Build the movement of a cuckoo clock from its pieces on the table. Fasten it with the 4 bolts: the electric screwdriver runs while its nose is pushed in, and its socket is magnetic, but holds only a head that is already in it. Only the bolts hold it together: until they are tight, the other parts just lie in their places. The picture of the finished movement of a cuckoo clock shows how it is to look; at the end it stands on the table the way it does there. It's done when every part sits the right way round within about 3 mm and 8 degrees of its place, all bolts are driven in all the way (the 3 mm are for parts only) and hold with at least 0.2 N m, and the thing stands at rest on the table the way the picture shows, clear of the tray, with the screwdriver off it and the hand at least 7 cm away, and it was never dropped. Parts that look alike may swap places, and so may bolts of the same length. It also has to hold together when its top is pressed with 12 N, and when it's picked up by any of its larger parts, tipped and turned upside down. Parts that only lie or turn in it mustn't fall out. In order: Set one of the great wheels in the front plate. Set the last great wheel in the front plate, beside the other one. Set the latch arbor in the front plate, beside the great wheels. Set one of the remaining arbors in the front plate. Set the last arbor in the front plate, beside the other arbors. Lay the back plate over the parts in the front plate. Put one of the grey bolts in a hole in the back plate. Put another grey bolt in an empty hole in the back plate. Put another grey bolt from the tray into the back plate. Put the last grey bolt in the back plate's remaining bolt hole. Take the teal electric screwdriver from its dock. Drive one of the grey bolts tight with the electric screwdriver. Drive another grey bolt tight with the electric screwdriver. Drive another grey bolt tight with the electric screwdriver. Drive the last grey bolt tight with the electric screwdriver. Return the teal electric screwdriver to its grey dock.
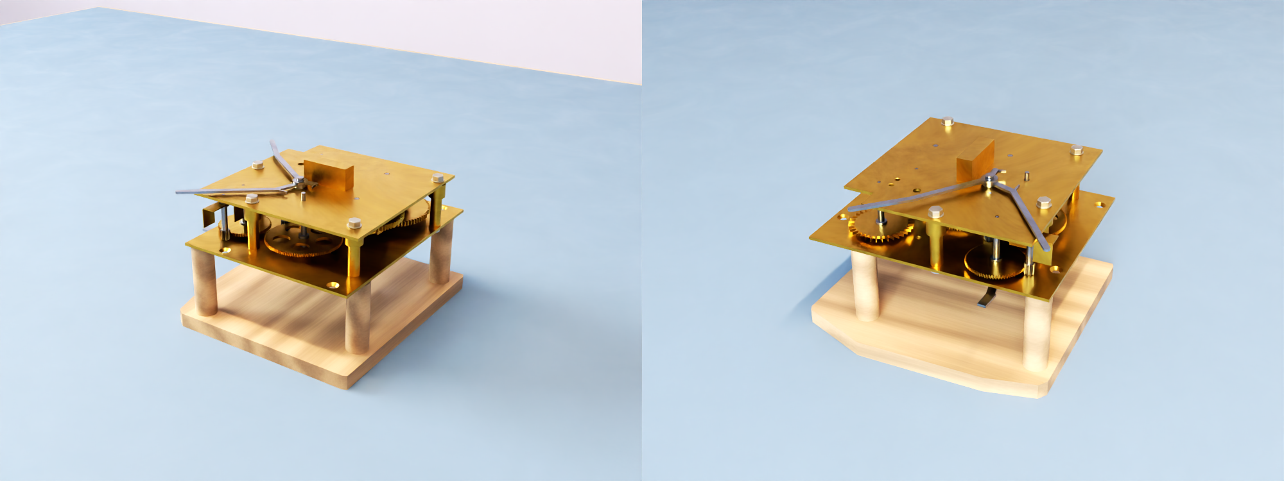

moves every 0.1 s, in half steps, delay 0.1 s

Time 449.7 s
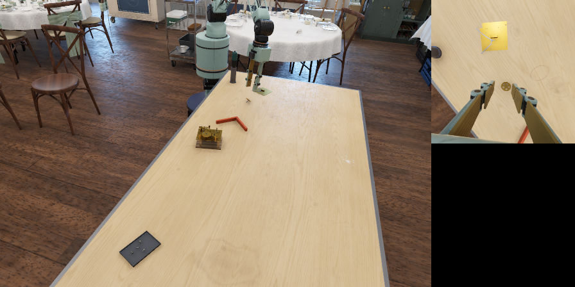C536 R564690660492600496555502417053e544541758

hold
hold
hold
hold
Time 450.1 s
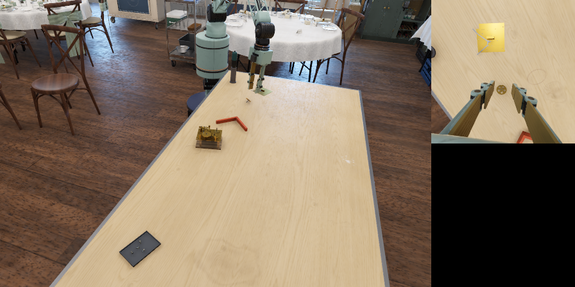C536 R566692659493600496556501417053e544542758

hold
hold
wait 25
R499502498500500500503
R490516498493508495500
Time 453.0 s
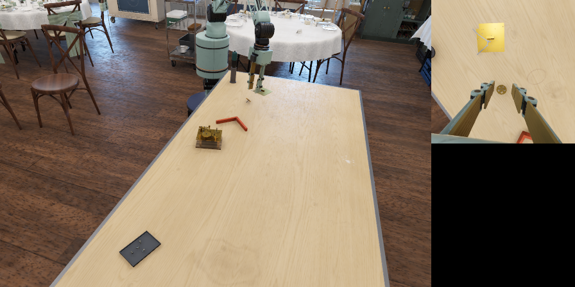C536 R566692659494600496556500417053e544542758

R482532497485516492497
R476542496478522487500
R481548495476524484500
R484546493481518487500
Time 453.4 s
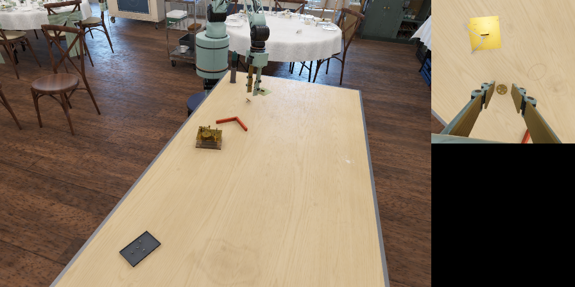C536 R562700658499599485545487412052e540539759

R494542492489510491500
R498528494
hold
hold
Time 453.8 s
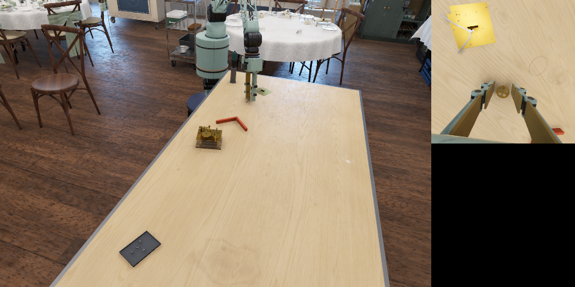C536 R561707657504598479538479410052e538541757

hold
hold
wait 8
R499502498498502501500
hold
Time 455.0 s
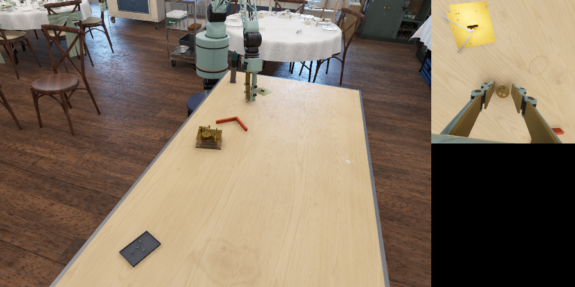C536 R561707657504598478538479410052e538541757

hold
R500500500
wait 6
R500500500500500500460
R500500500500500500460
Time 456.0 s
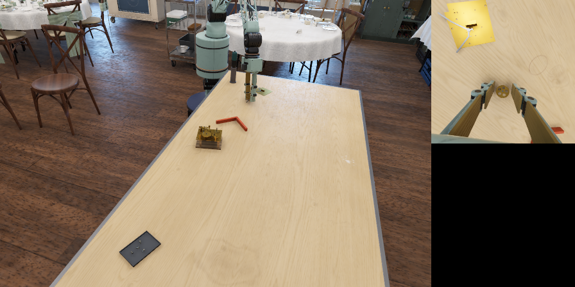C536 R560707657503597478538478410052e539541757

R500500500500500500460
R500500500500500500460
R500500500500500500490
R500500500500500500490
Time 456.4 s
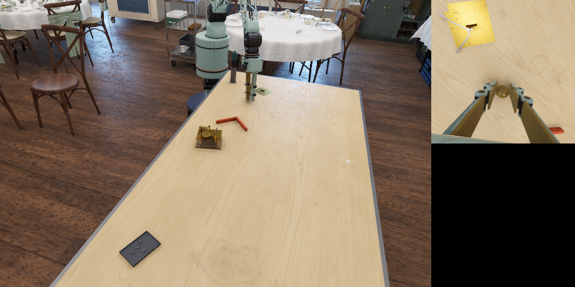C536 R560707657503597478538478410039e539541757

R500500500500500500490
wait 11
R500484500
R500464500
R500452500
R499454498502500499500
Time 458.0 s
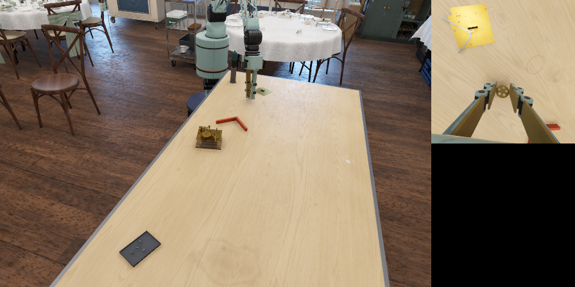C536 R560701657503597477538478410039e538537760

R499472498
R500490500
hold
hold
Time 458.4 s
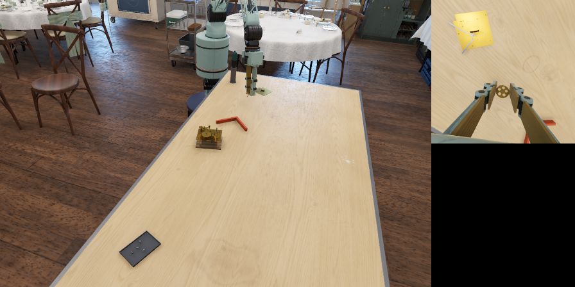C536 R560697657504598478537479410039e537535761

hold
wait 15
R500492500
R500474500
R500452500
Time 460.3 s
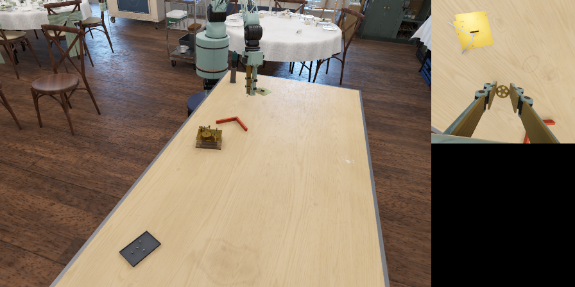C536 R560695657504597478537478410039e537534762

R500438500
R500438500
R500446500
R500464500
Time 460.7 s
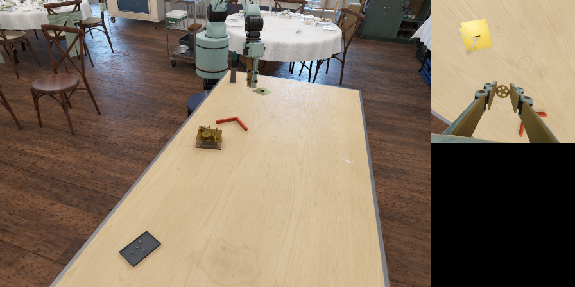C536 R560682657504597478537478410039e536527768

R500484500
hold
hold
hold
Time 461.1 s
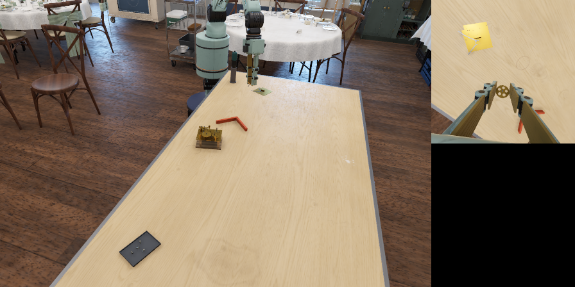C536 R560680657504598478537479410039e536526768

hold
B499497500
B497491500
B492483500
B488475500
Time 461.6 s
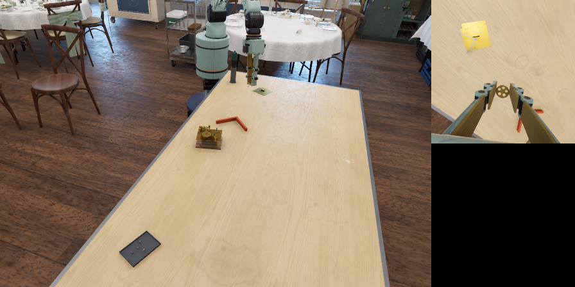C536 R559680653503597478537478410039e535526765

B485467500
B482460500
B479453500
B476448500
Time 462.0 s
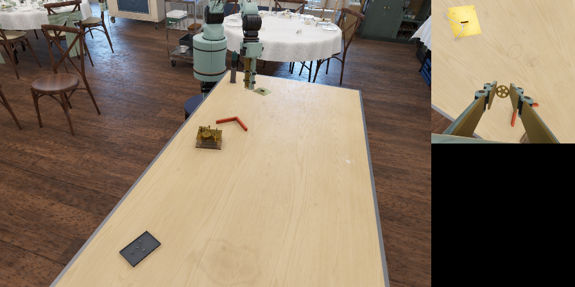C536 R553680636504597478537478410039e528526747

B474444500
B473440500
R500500500 B472438500
B471438500
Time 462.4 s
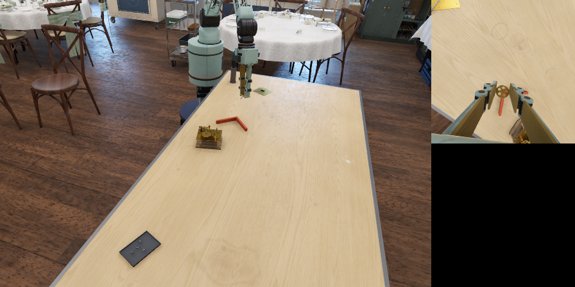C536 R544680609504598478537478410039e519526720

B471438500
B472439500
B473441500
B475445500
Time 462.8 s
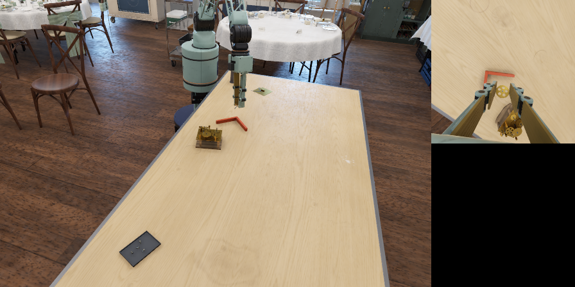C536 R534680581504598479537479410039e509526692

B477449500
B480455500
R500498500498500501500 B483462500
B485469500
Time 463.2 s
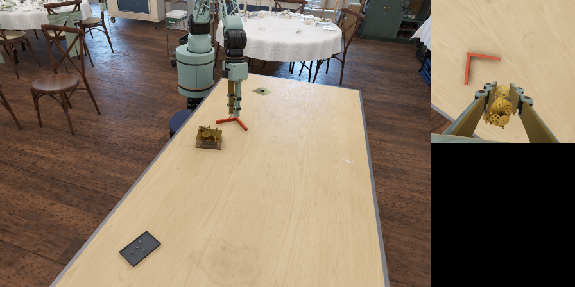C536 R526680560504598479537479410039e502527672

B489477500
B493485500
B497493500
hold
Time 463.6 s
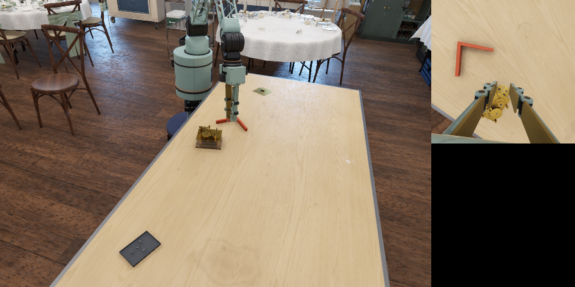C536 R523680552503598478537479410039e499526664

hold
hold
hold
hold
hold
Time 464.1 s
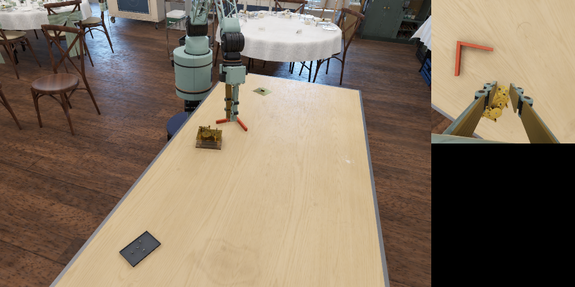C536 R524680553503597478537478410039e499526664

hold
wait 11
R500498500500506500500
R499492498500520500500
R496486495498536501500
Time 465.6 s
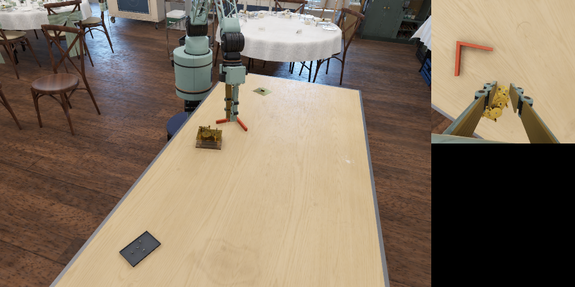C536 R524679553503597478534478408039e500526665

R496484495496546501500
R496486498494552502500
R495486497493554501500
R494488492491556502500
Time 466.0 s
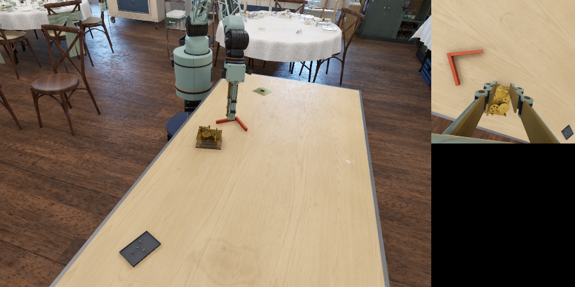C536 R522676552495597475499475403039e503525666

R494492492490556501500
R494494492490556501500
R491494492487558500500
R491496492484558500500
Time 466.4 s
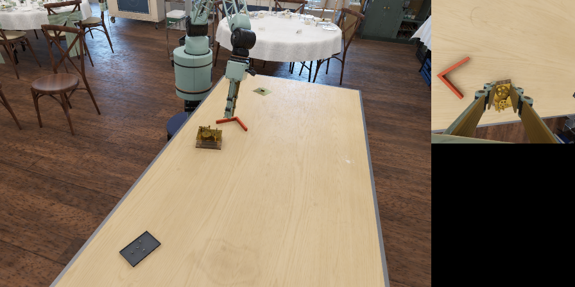C536 R520674550484595473459468414039e507526666

R491498492484558500500
R492498491482556500500
R492500491480558498500
R491500489477558498500
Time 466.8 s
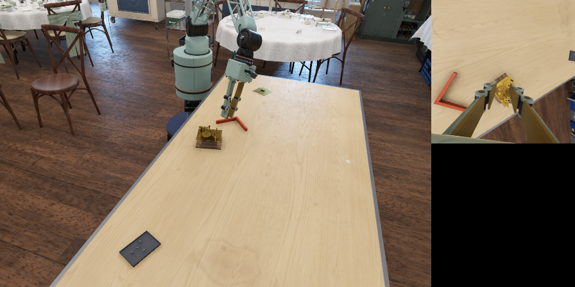C536 R518673548473592470427461445039e511529665

R489502491476558499500
R492502491475556498500
R492502491472558497500
R489502491471558496500
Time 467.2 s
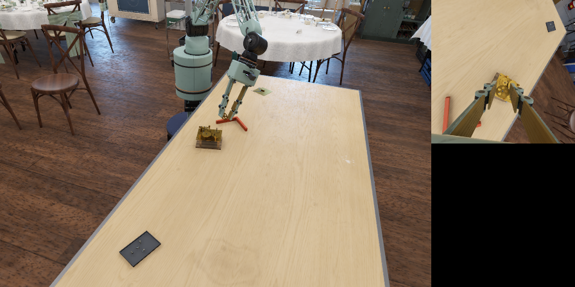C536 R516673546462587468410457489039e516533664

R489506491469556497500
R491508492467554499500
R494510492466554497500
R493510495463554497500
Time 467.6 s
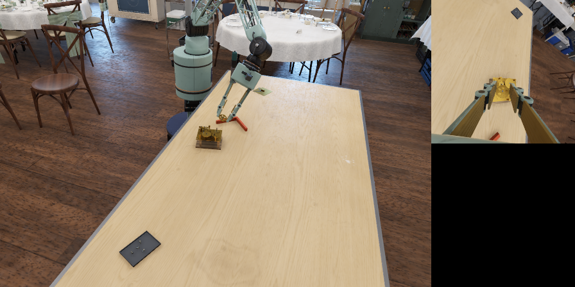C536 R514674545451581467414464537039e520538661

R493514495462552495500
R496514495462548495500
R497516497463544497500
R497518497467538499500
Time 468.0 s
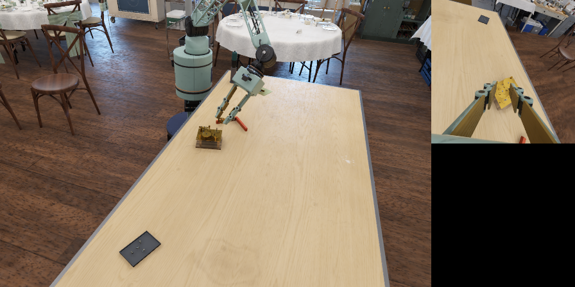C536 R512677544442574466435483574039e525544658

R497520497475530498500
R497520500483520498500
R500510500492508499500
hold
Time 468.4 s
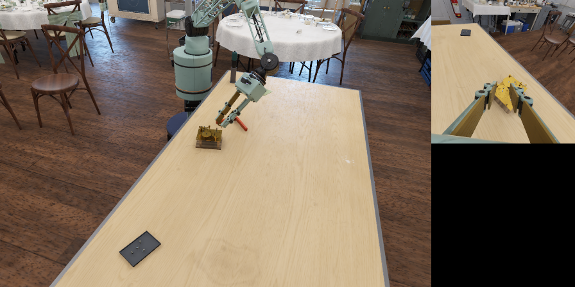C536 R512681543436569466451498587039e528549656

hold
R500500500500500500500
hold
hold
hold
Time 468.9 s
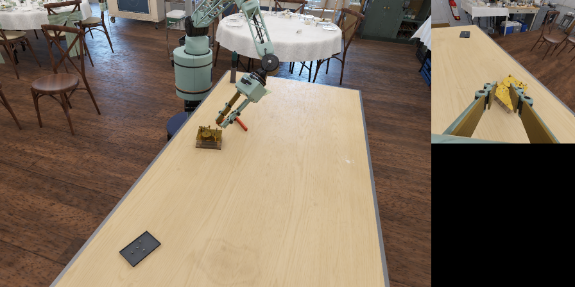C536 R512681543436569465451498587039e528549656

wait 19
R500502500
R497514500
R496528501
R497536503498500501500
R500536503
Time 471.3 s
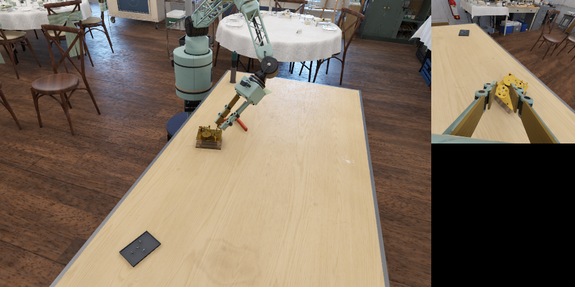C536 R511686544436568465451498587039e529552655

R500532500
R500526500
R500516500
hold
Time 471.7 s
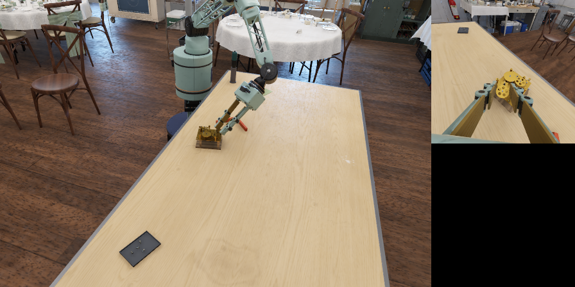C536 R512692544436568465451498587039e530555653

R500500500
hold
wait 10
R500502500
R500504500
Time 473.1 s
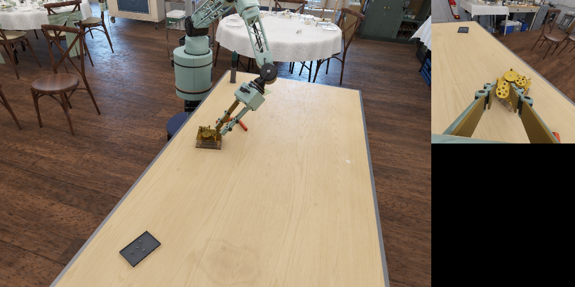C536 R512692544436568465451499587039e530555653

R500504500
hold
hold
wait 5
R500494500
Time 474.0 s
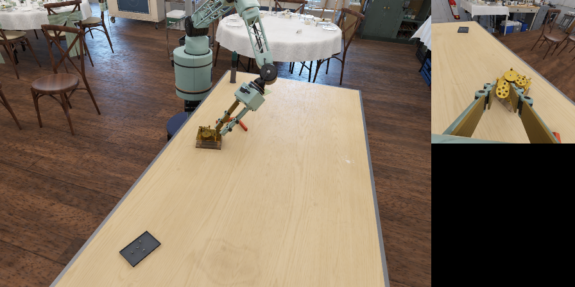C536 R512692544436568465451499587039e530556653

R500480500
R493474504
R481482511
R473492515
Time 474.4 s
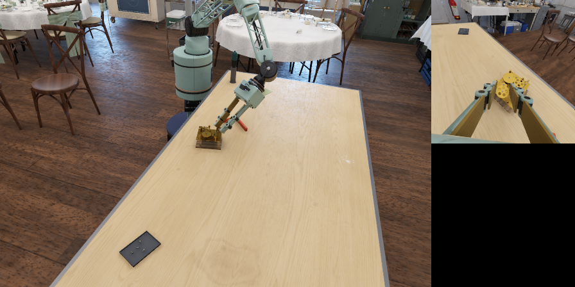C536 R510688545436568465451499587039e528552655

R472494516
R477504514
R485518507503502500500
R494518502
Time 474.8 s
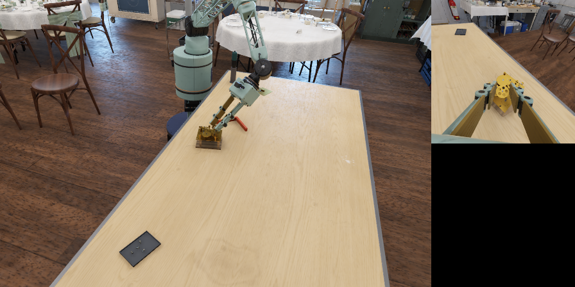C536 R505689547436569465451499587039e526549655

hold
hold
hold
hold
hold
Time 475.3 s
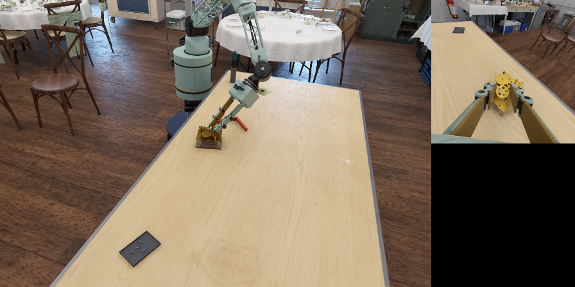C536 R505690547436568466451498587039e526550655

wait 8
R497500500
hold
R496500498
hold
hold
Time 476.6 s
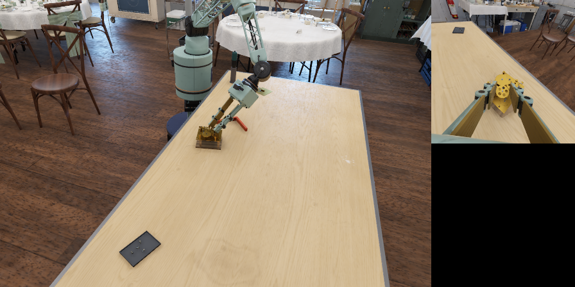C536 R504690547436569466451498587039e525550654

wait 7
R501500502
hold
hold
hold
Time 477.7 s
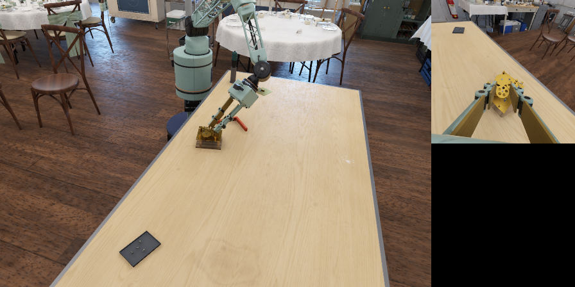C536 R504690547436568466451498587039e525550655

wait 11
R500504500
R500510500
R500514500
R500510500
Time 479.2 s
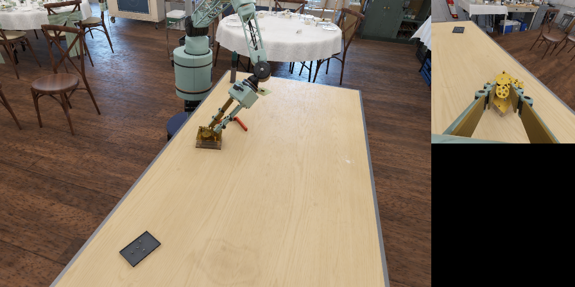C536 R504692547436569466451498587039e526551654

hold
hold
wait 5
R500502500499500498500
R502504499497500497500
